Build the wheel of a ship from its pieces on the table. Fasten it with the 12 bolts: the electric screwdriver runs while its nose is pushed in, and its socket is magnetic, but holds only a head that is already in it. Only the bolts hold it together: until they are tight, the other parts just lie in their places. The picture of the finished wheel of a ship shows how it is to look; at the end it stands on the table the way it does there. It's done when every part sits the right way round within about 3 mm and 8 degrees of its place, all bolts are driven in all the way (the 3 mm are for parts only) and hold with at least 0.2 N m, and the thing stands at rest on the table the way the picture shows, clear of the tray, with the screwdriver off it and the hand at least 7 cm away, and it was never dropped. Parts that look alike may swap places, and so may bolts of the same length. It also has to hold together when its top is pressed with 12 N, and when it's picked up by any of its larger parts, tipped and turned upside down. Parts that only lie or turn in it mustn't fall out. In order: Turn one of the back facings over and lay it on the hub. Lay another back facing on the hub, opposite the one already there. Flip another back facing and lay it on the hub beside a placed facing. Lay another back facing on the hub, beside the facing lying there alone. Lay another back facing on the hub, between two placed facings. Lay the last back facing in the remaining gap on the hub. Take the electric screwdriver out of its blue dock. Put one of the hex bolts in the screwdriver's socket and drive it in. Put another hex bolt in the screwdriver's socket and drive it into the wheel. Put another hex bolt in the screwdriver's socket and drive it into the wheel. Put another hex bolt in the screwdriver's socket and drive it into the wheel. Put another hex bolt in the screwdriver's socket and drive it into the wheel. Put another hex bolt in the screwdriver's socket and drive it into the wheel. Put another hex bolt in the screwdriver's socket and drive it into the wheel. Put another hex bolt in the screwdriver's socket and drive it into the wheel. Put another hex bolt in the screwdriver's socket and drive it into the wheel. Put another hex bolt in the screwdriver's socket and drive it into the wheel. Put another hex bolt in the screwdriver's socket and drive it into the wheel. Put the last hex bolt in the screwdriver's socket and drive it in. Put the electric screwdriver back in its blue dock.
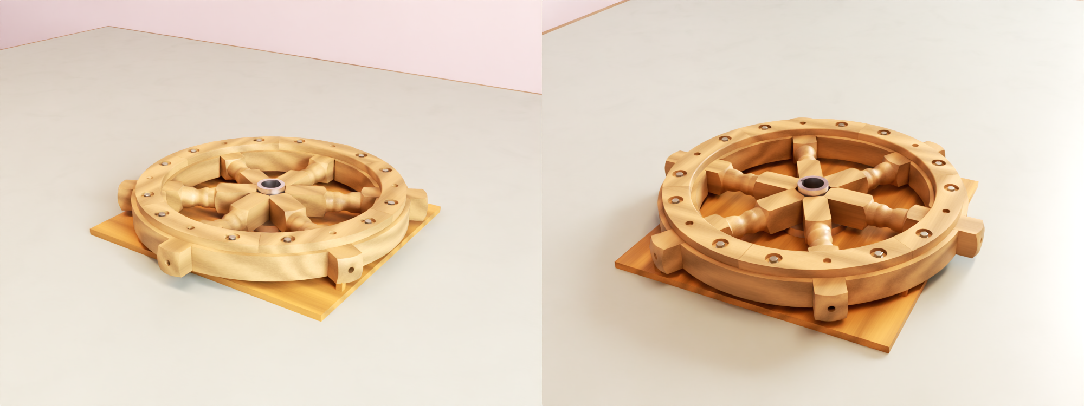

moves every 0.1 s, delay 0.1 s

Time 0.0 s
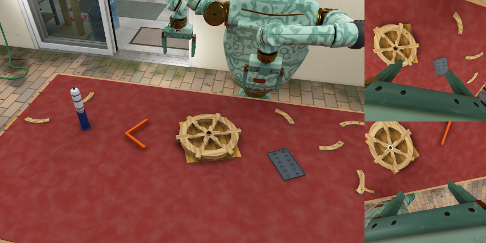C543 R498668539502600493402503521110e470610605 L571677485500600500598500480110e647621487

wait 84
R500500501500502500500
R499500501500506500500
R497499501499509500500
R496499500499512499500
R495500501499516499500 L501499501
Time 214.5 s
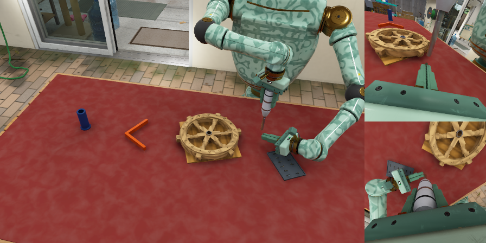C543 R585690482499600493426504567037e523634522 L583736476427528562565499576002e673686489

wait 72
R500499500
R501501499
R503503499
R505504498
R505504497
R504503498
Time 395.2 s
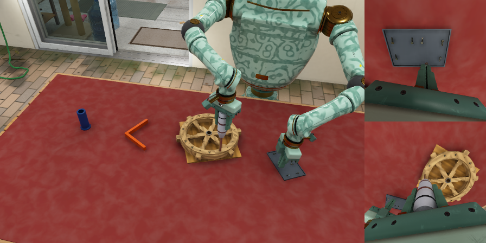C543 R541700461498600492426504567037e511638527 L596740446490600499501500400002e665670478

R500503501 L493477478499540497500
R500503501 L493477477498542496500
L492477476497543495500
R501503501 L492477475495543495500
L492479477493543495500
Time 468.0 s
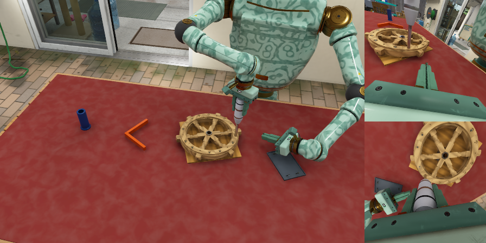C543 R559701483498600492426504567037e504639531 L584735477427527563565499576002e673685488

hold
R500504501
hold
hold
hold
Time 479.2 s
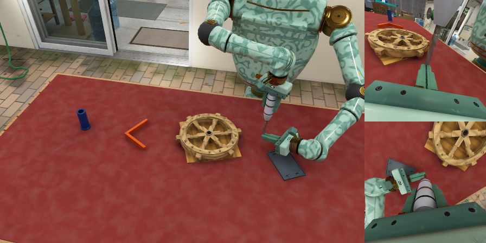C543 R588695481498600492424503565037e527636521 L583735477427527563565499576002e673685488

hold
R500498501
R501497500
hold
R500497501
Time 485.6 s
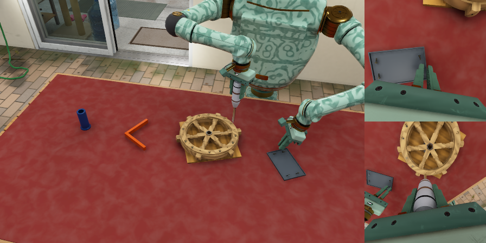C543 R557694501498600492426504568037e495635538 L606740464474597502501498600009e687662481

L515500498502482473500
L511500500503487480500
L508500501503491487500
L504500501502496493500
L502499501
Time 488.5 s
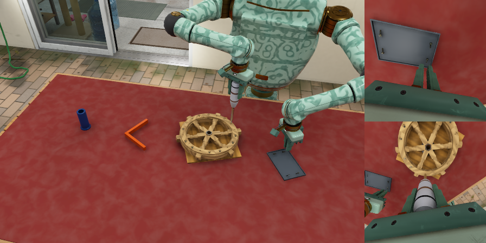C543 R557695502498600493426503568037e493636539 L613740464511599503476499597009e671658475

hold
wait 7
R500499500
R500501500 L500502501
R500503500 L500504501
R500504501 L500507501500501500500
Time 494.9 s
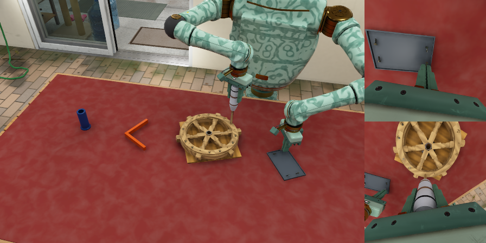C543 R557700502498600493427504568037e494638539 L610743464497600501487499599002e675660477

R500503501 L475494510502523537500
L475494512505523538500
R500503501 L478493511508523536500
L479492510510522534500
L480491510512521532500
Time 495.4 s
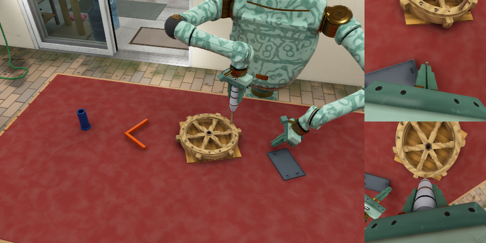C543 R557700502498600492427503568037e494639539 L595741469443580520529497596002e690669485

L482490511514519530500
L484489512515518528500
R500503501 L487490510514515523500
L491493507510511515500
L495496504506506508500
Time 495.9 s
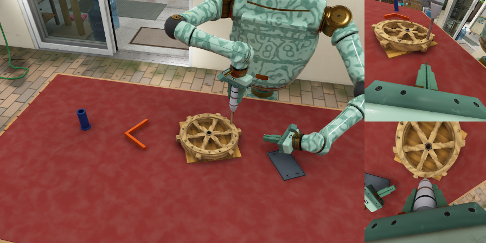C543 R557700501498600493427503568037e494639539 L585736475426536557560499580002e678683488

hold
hold
R500503500
hold
hold
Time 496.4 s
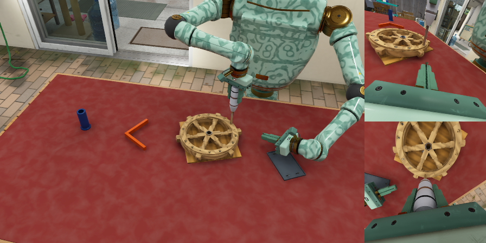C543 R557701501498600493427503568037e494639539 L583735477427527562564499576002e673685488

hold
R500503501
hold
hold
R499503501
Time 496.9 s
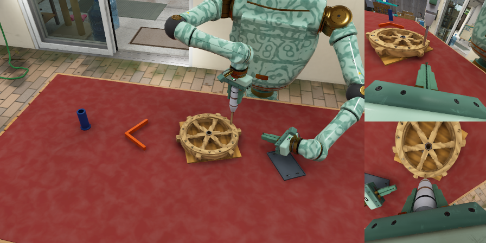C543 R557701501498600493427503568037e494639539 L583735477427528562564499576002e673685488

hold
hold
R500503501
hold
hold
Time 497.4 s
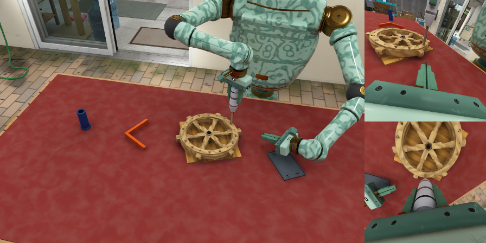C543 R557701501498600493427503568037e494639539 L583735476427528562564499577002e673685488

R500503500
hold
R500503501
hold
R500503501
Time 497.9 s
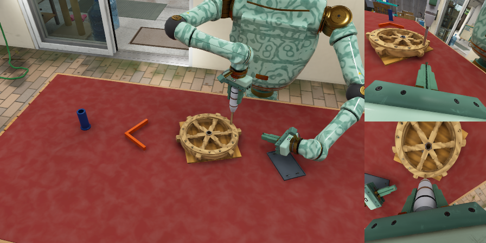C543 R557701501498600493427503568037e494639539 L583735476427528562564499577002e673685488

hold
hold
hold
hold
hold
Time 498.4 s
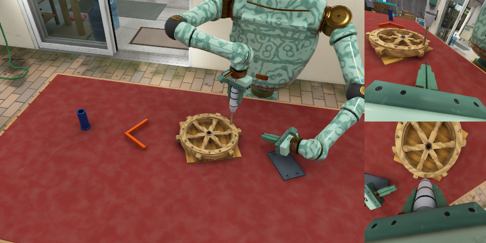C543 R557702501498600493427503568037e494639539 L583735476427528562564499577002e673685488

hold
hold
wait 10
R500502501500499500500
R499500501500497500500
R499497500500497500500
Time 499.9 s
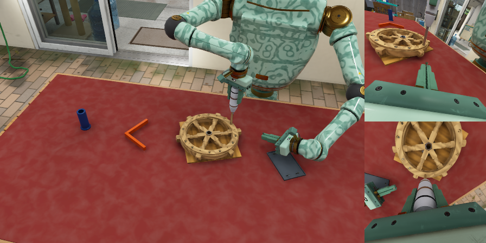C543 R557701502498600493426503567037e494639539 L583735476427528562564499577002e673685488

R500493500500497500500
R500493500500498501500
L500499501
hold
hold
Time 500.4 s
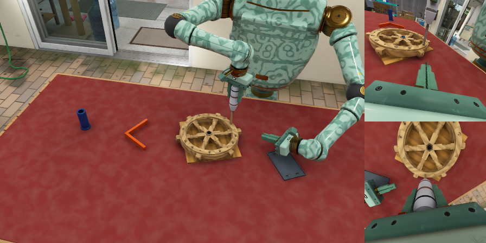C543 R556699501498600493424503565037e494637539 L583735477427528562564499576002e673685488

hold
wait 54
R501496501
R502493500
R507490497
R513488493
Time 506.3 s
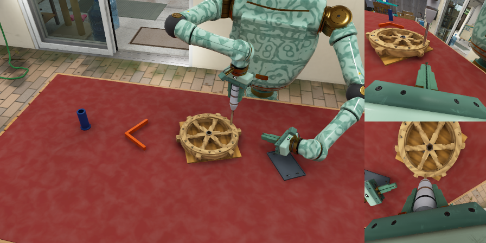C543 R557698501498600493424503565037e494637538 L583736477427528562564499576002e673685488

R522487486500501500500
R530487481
R536488477499502499500
R539489475
R538491476e538501480
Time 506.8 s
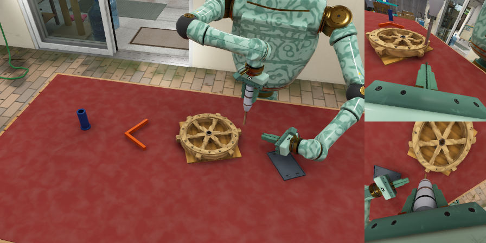C543 R571692492498600493425503566037e506634530 L583736476427528562564499576002e673685488

R534493479500501500500
R526496484
R518496489499501499500
R509497495
hold
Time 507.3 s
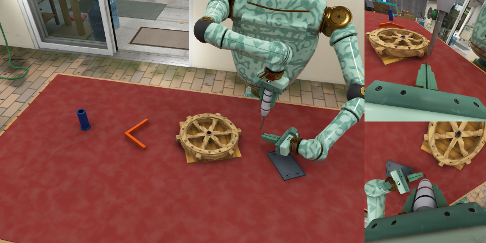C543 R585690482499600493426504567037e522633522 L583735476427527562564499577002e674685488

hold
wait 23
R501500500
R502501499
R503502498
R504503497
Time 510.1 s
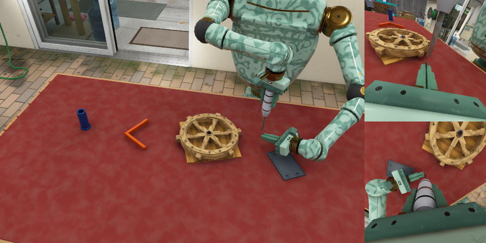C543 R586691482499600493426504567037e523634522 L583736477427528562564499577002e674685488

R503503497
R502502498
R501501500
R501502501
hold
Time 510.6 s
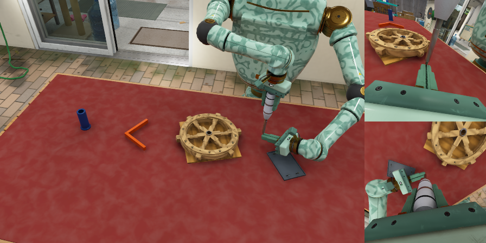C543 R587693480499600493426504567037e525635521 L583736476427528562564499577002e674685488

R500500501500501500500
R500500501500509500500
R500499500500519500500
R501499500500525501500
R501498500500526501500
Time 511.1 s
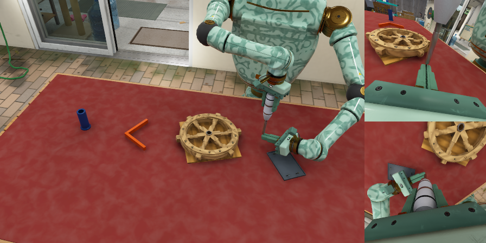C543 R587694480498600493436504577037e525636521 L583736477427528562564499577002e673685488

R501499501499526500500
R500499502499526500500
R499498501499525500500 L500499501
R499498499500525500500e500508500
R500498499500526500500
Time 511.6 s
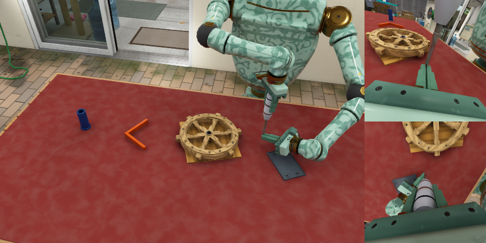C543 R588694479495600495478504598037e525638521 L583735477427528562564499576002e673685488

R501499500499526500500
R502499501499526501500
R501498502499524501500 L500499501
R500498502499508500500
R498499501500487500500
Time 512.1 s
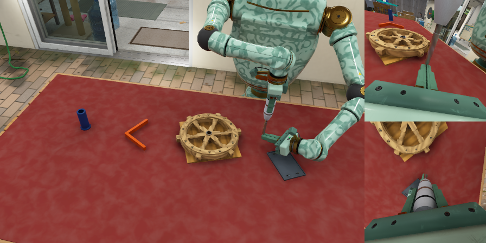C543 R588694478493600498525504597037e526642521 L583735476427527562564499577001e674685488

R499499500500475500500
R500499500500473500500
R501498500500473501500
R501498500500472501500
R500498501500472500500
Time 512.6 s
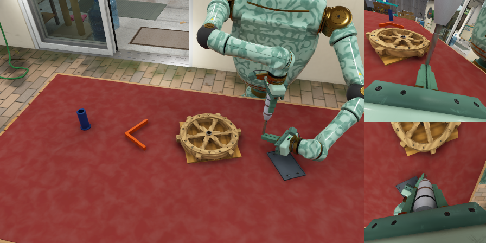C543 R588694479494600496488504599037e526639521 L583735476427528562564499577001e674685488

R500498501499472500500
R500498501499473500500e499498501 L500499501500501500500
R500499500500474500500
R500499500500473500500
R500499500500473500500
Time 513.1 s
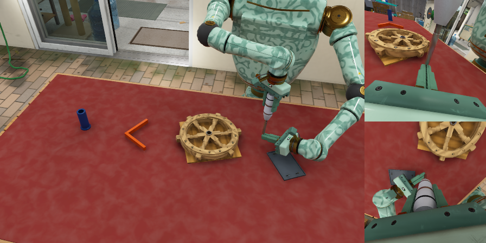C543 R588694480497600493441504581037e526637521 L583735477427527563565499576001e673684488

R500498501499484500500
R500499501499499500500
R500499501499504500500
R500499501500503500500
hold
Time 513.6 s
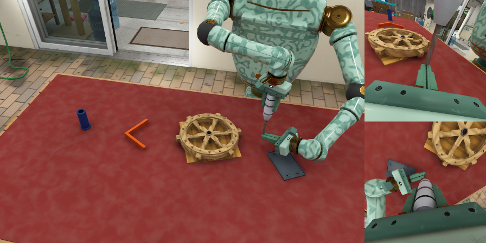C543 R587694481499600493426504567037e526636521 L583735477427528563565499576002e673685488

R500498501
R500497501
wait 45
R500498501
R500499501
hold
L500500500500500500514
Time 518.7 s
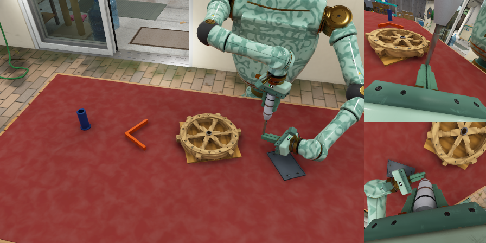C543 R587694481499600493426504568037e526636521 L583735477427527563565499576002e673685488

L500500500500500500508
hold
hold
hold
L500499501
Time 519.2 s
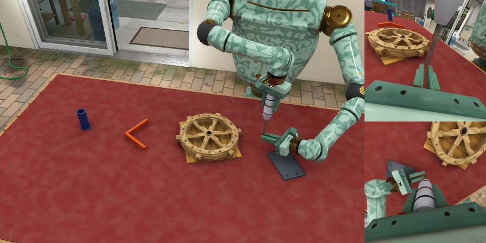C543 R587694481499600493426504568037e526636521 L583735476427527563565499576009e673685488

hold
R500497501 L502499499
R500496501 L504499497
R498493502 L507500494499500499500
R494490505 L510501493497501497511
R487488511 L512502491493503492500
R480489516 L512504491488506487500
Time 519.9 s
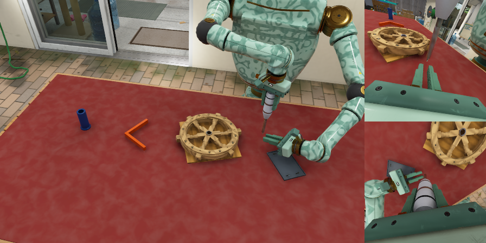C543 R586692481499600493426504568037e524634521 L586736474428530563565499576020e673683487

R472491522 L510506492482508481500
R466494526 L508507493476510476500
R463496529e460500520 L507506493472511474500
R462497530 L507505491470511474500
R463500529 L508504489469512476500
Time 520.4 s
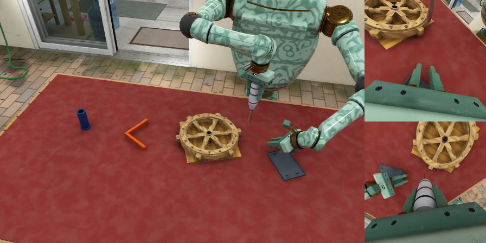C543 R572689493499600492426505568037e507632529 L591739469455572553576499565020e674671480

R464505529501500501500 L507503488468512477500
R468509527 L507502488467512478500
R472511523 L506501488467511479500
R479510517 L505499489469510482500
R486507512 L505498490471509485500
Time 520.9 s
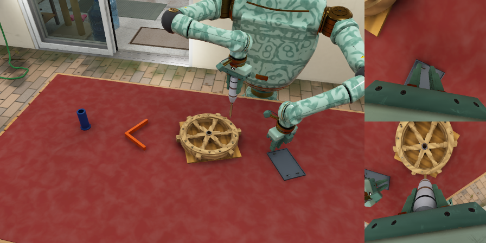C543 R554692507498600493426504568037e490634543 L595740463498600505587499549020e664655473

R493503507 L504498492478507489500
L502499495485505493500
L501500498492503496500
hold
hold
